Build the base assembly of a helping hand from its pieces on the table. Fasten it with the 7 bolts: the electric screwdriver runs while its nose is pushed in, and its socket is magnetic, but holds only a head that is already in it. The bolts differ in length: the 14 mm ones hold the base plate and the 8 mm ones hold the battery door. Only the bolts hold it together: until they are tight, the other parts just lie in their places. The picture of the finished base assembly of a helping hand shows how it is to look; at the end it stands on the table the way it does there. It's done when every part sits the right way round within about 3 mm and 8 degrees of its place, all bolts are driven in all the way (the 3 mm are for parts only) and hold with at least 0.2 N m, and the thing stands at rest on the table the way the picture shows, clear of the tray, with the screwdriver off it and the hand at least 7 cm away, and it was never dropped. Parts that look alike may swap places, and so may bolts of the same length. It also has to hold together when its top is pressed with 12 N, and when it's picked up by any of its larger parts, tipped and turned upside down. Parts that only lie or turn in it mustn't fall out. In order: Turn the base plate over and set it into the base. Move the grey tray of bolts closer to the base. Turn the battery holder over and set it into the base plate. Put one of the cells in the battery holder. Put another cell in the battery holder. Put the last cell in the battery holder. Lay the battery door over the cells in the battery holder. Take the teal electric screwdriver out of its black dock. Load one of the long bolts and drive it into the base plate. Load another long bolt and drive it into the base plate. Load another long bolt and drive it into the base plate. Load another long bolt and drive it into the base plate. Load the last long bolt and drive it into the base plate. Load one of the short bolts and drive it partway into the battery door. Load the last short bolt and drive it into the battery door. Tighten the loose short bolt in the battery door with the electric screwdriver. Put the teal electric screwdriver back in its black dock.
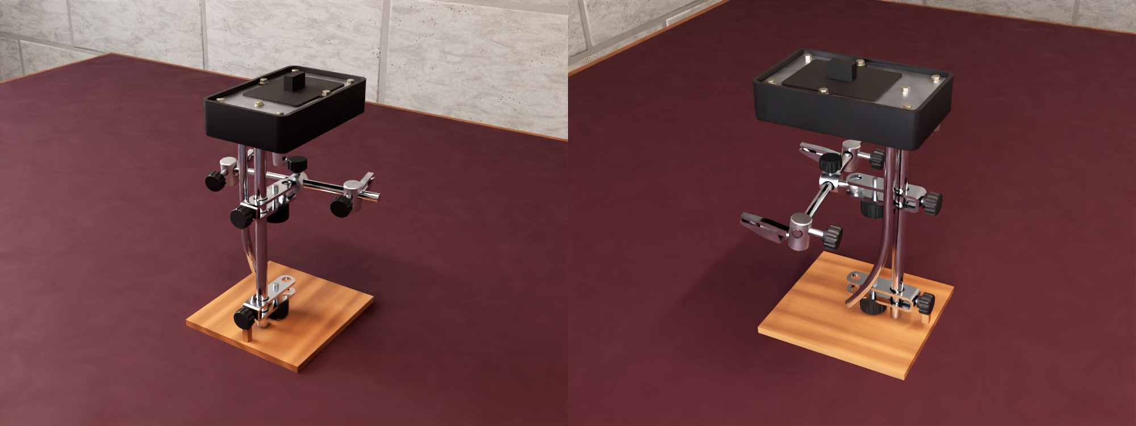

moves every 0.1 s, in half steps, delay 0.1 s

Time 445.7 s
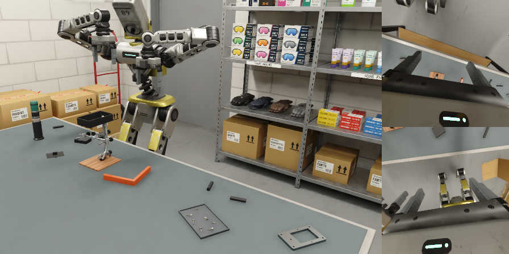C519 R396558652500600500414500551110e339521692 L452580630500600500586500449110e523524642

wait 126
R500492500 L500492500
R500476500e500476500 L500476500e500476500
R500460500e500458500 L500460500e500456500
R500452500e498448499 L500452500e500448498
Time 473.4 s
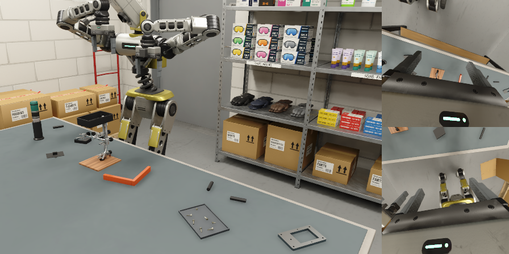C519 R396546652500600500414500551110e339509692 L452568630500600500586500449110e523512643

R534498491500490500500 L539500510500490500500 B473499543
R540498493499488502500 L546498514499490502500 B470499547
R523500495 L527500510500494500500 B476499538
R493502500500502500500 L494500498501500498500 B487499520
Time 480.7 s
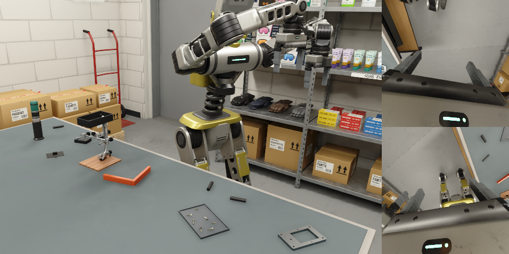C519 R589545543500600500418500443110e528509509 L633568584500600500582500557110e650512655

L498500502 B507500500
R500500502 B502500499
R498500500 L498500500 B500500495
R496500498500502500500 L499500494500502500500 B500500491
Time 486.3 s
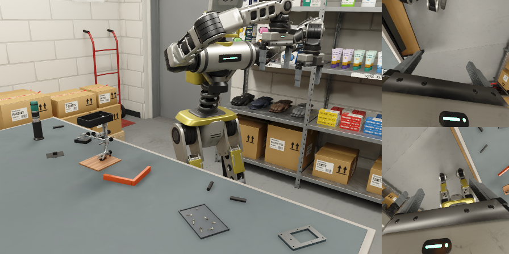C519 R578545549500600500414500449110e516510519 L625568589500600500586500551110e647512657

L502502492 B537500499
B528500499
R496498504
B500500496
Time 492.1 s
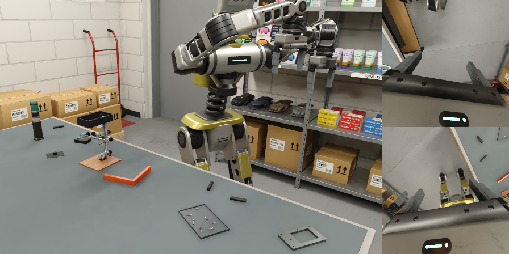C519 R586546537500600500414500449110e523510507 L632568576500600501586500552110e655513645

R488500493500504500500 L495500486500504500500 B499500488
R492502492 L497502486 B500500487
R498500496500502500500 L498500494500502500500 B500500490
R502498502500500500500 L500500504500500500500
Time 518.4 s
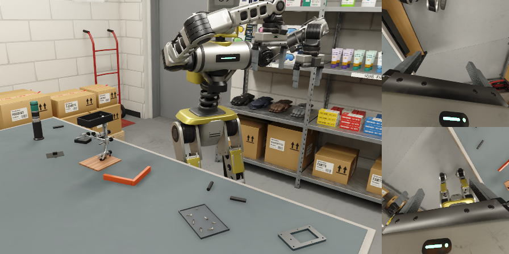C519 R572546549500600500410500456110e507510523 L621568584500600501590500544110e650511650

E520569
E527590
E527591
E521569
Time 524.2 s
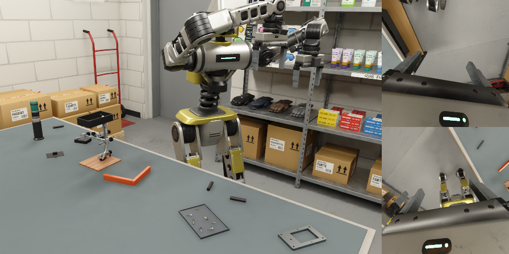C519 R573546549500600500411501455110e508510523 L622568585500600501589500545110e650512650

R524500517500490500500 L514500534500490500500 B500500543
R527500520500488500500 L512500540500488500500 B500500555
R527500521500488500500 L509500538500488500500 B500500564
R522500522500490500500 L506500534500490500500 B500500570
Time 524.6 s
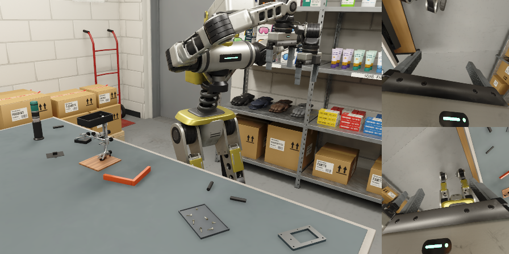C519 R587546560500600501422500438110e524510524 L627568605500600501578500563110e646519671

R516500517500492500500 L502500528500492500500 B500500574
R511500512 L500500519 B500500576
R505500509500496500500 L500500511502498501500 B500500575
R501500503 B500500570
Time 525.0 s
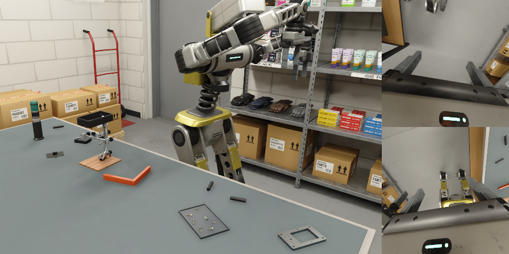C519 R601546578500600501441500419110e548510529 L628568633499600500558500581110e632528700

R497500494501502498500 L501500494 B500500563
R492500486501506498500 L502500482501504498500e507478488 B500500554
R490498479500508500500 L503500475501508498500 B500500542
R489500474500508500500 L508500469500510500500 B500500529
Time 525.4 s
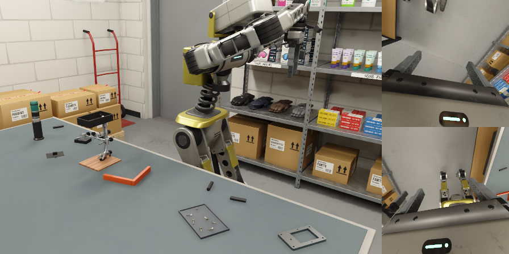C519 R607546590500600501455501411110e565510533 L625568648500600501544500590110e615527717

R488500470500510500500 L511500463500510500500 B500500515
R488500467500512500500 L510500459500512500500 B505500504
R487500469500512500500 L508498462500510500500 B518500499
R492502478500508500500 L507500472500508500500 B534500499
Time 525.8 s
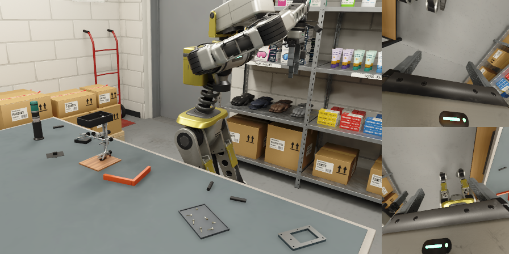C519 R606545587501600500452501412110e568510530 L627568644500600501548499588110e613516716

R500504487 L508502484 B547500500
R504502495 B551500501
L501500498 B546500500
Le496492499 B534500500
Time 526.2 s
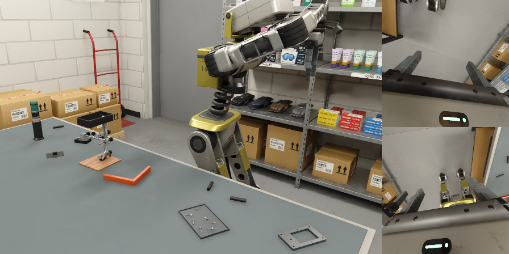C519 R623546574500600501450501414110e581511518 L645568631500600501550499586110e630512703

R496498502 B518500500
B504500498
R493498499500502500500 L496498499 B498500494
R492498494500504500500 L499500492500504500500 B498500488
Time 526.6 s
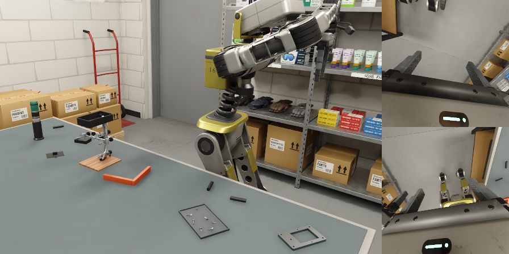C519 R628546571500600500449501414110e589511514 L651568627500600501551500586110e638511698

R496502486500504500500 L504502483 B500500482
R497502485500506500500 L505500481500506500500 B500500475
R494500485500506500500 L502498481500506500500 B500500470
R490498487500506500500 L502500481500506500500 B500500464
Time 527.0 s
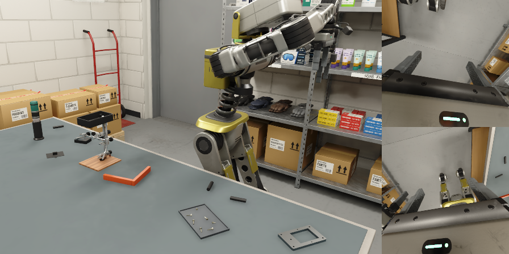C519 R624546564500600501441501419110e582511510 L652568618500600501559500581110e643509691

R490500486500504500500 L501500481500504500500 B501500459
R493500486500504500500 L501500481500504500500 B501500454
R491500488500506500500 L500500481498506499500 B500500449
R490500490 L500500484498506499500 B500500444
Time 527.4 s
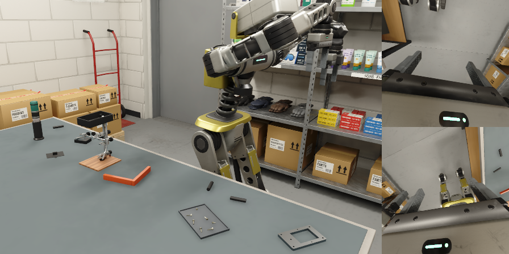C519 R616546552500600500429501430110e568511505 L652568601500600501571499570110e653505675

R489500490500504500500 L498500486500504500500 B500500439
R491500491500504500500 L497500483500504500500 B500500435
R490500492500504500500 L496500483500504500500 B500500431
R490500492500504500500e488494498 L496500488500504500500 B500500428
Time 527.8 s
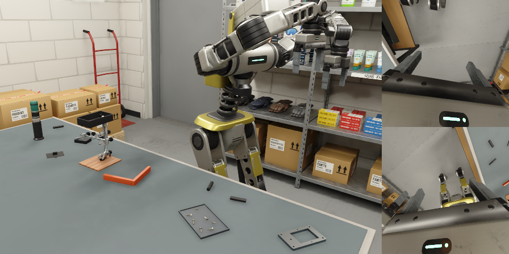C519 R603546540501600500415501447110e547511502 L648568580500600501585499553110e663503652

R492500493500504500500 L497500489 B500500425
R493500496500504500500 L496500491500504500500 B500500422
R492500497 L496500491 B500500419
R492500497500502500500 L495500491 B500500417
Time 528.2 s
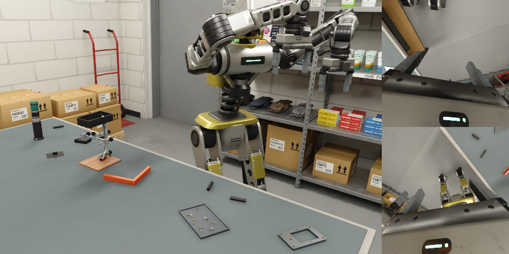C519 R584546529501600500405501470110e521511505 L638568557500600501595499530110e669502624

R492500498500502500500 L494500494498502500500 B500500415
R494500500500502502500 L496500496 B500500414
R496500500500502502500 L498500496500502500500 B500500413
L497500496 B500500413
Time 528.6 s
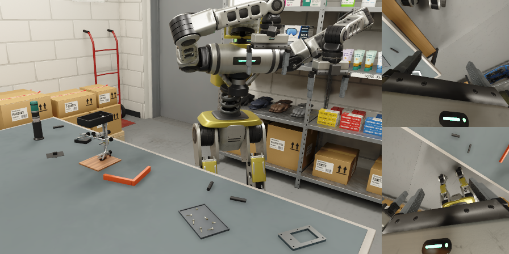C519 R562546523500600500400500496110e495511516 L621568535501600501600499504110e669501592

R498500498 B500500412
B500500413
B500500414
B500500415
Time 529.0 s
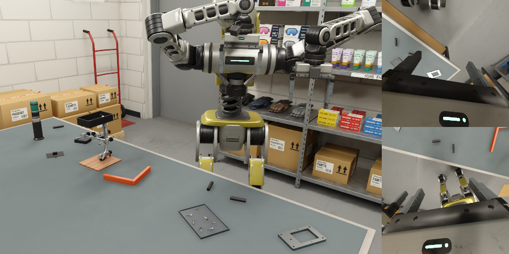C519 R539546523500600500403500523110e473511534 L600568519501600501598499478110e660501562

R503500501 L503500501 B500500416
L504500502 B500500418
R504498499500498500500 L507500503 B500500421
R506498498 L507500502500498500500 B500500424
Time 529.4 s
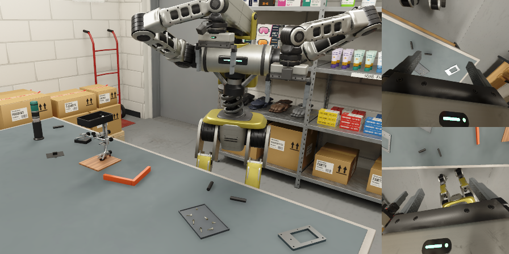C519 R519546529500600500411500546110e458511555 L577568510501600501589499455110e646501537

R507500496500498500500 L507500502500496500500 B500500426
R507500496500498500500 L510500502 B500500430
R507500496500496500500 L510500501500498500500 B500500434
R510500495500496500500 L513500500500496500500 B500500438
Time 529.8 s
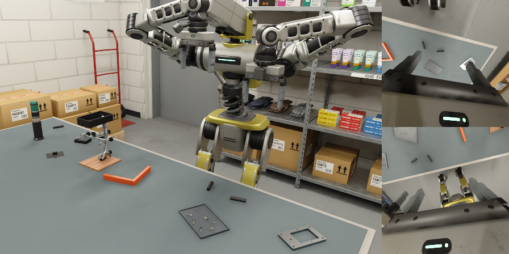C519 R504545537500600500422500562110e449511576 L557568507501600500579499438110e629502518

R509500495500496500500 L514500501 B500500442
R510500492500496500500 L514500500500496500500 B500500447
R510500492500496500500 L514500500500496500500 B500500452
R510500492500496500500 L514500499500496500500 B500500457
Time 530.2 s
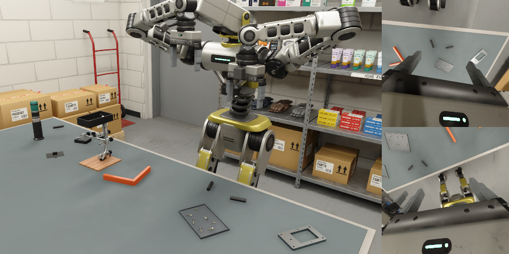C519 R495545544500600500431500572110e447511592 L543568507501600500569499428110e616503506

R511500492500496500500 L516500500500496500500 B500500462
R512500490500496500500 L519500498502494501500 B500500468
R512500488500494500500 L519500498502494501500 B500500474
R512500488500494500500 L519500497500494500500 B500500480
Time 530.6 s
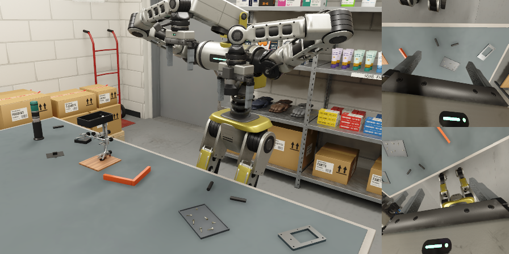C519 R490545548500600500437500577110e447511602 L536568508501600501564500423110e607505500

R511500489500494500500 L519500497 B500500485
R511500489500496500500 L519500497500496500500 B500500491
R511500487500496500500 L519500497500494500500
R511500489500494500500 L519500496500494500500
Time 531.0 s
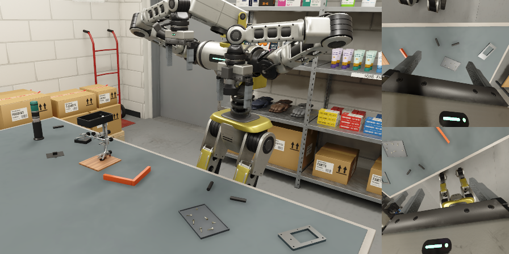C519 R490546548501600500437500577110e449511604 L536568508501600501564500423110e607508497

R507500492 L513500499500496500500
R504500495 L509500499
hold
hold
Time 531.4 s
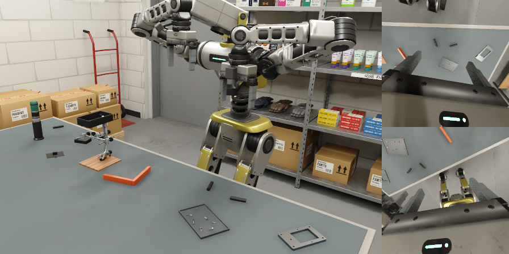C519 R492546546501600500435500576110e450510602 L539568508501600501566500425110e610511498

R502500501
hold
R500500500500498500500
hold
R500500500500500500500
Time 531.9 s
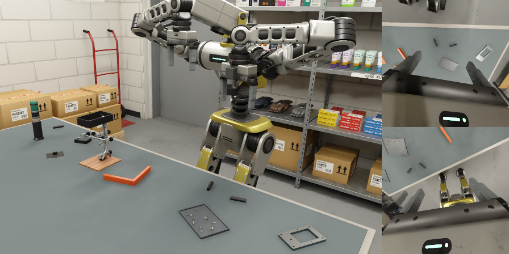C519 R492546546501600500434500575110e450510602 L539568507501600501566500424110e610511498

E502499
E517494
E544486
E578476
E610466
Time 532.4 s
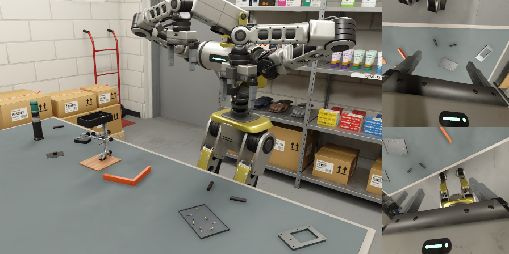C519 R492546546501600500434500576110e450511602 L539568508501600501566500424110e610511498

E634459
E648454
E651453
E643456
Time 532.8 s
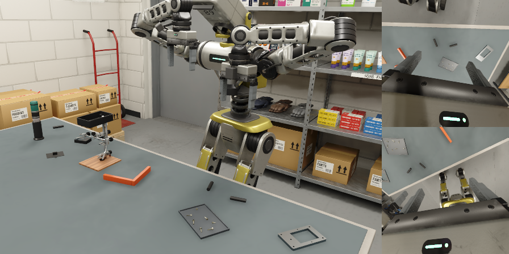C519 R492546546501600500434500576110e450510602 L539568507501600501566500424110e610511498

E623462
E593472
E557483
hold
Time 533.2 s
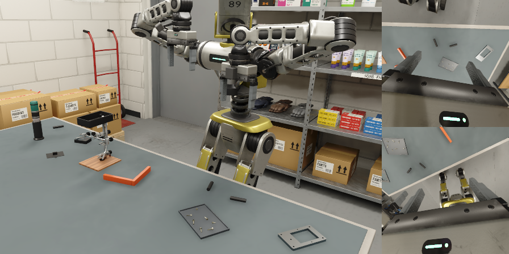C519 R492546546501600500434500576110e450510602 L539568507501600501566500424110e610511498

hold
hold
hold
hold
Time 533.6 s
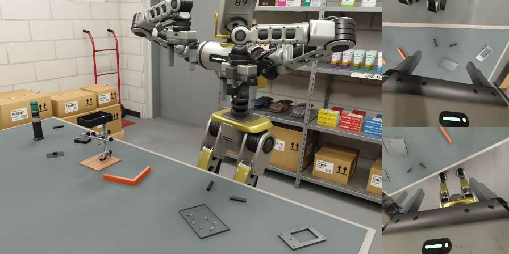C519 R492546546501600500434500576110e450510602 L539568507501600501566500424110e610511498

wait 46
L500500498500498500500
L498500488500490502500
L497500472500476506500
L497502454502460508500e518514503
L500504438504444510500
